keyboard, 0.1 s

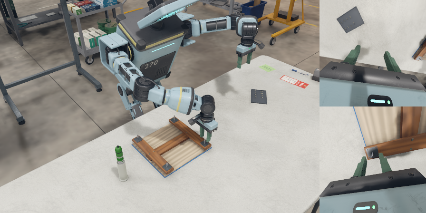R 187 1042 1109, -1 100 0, -60 0 80, 36. L 444 840 1490, 0 100 0, -79 0 -61, 69. Base. Camera 1122, -3 60 80, 100 4 0

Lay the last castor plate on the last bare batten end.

R> f6 x14
